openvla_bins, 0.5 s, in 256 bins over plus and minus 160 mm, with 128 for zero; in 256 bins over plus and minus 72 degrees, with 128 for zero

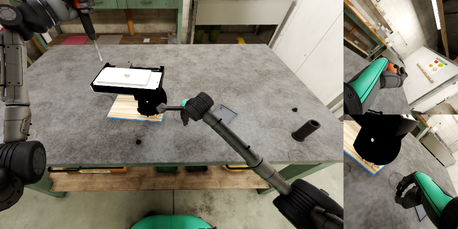R 55 24 603, 0 64 77, -2 -77 64, 17, tips 16 32 124, 24 63 125, 6 65 126, -10 41 63, -21 39 57. L -207 -348 407, 98 -19 6, 20 80 -56, 0, tips 36 -64 103, 20 -36 70, 5 -35 70, -9 -32 64, -22 -32 59. Base. Camera 531, 0 -64 -77

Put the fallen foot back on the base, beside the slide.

128 128 128 128 128 128 37 127 127 127 128 128 128 128 128 128 128 128 128 128 128 128 128 128 128 128 128 128 0 128 128 128 128 128 128 128 128 128 128 128 128 128 128 128 148 134 128
